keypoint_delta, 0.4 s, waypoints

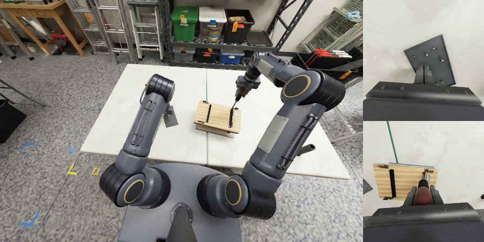R 359 545 523, -1 100 -1, 99 1 -10, 35. L -116 783 522, 0 100 0, 98 0 -18, 2. Base. Camera 798, 0 85 52, 100 0 0

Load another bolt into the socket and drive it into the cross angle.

R500504501534501494466500501 L501494499496500501505500499 B500500500
